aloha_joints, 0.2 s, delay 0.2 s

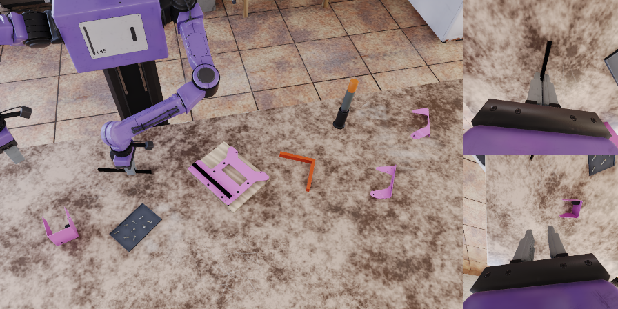R joints 141 57 44 99 82 104 -117, 500 -329 1048, 0 0 -100, 91 42 0, 30. L joints 68 9 92 83 36 104 114, 459 -52 790, 1 0 -100, 95 -31 1, 6. Torso joints 726. Base. Camera 1258 108 1932, -55 15 -82, 26 97 0
[1.189, 0.153, 1.601, 1.443, 0.626, 1.811, 1.988, 0.06, 2.462, 0.988, 0.771, 1.728, 1.435, 1.820, -2.041, 0.32, 0.726, 0.000, 0.000, 0.000]

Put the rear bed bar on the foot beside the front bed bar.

[1.262, 0.165, 1.622, 1.494, 0.659, 1.885, 1.977, 0.00, 2.462, 0.988, 0.771, 1.728, 1.435, 1.820, -2.041, 0.32, 0.726, 0.000, 0.000, 0.000]
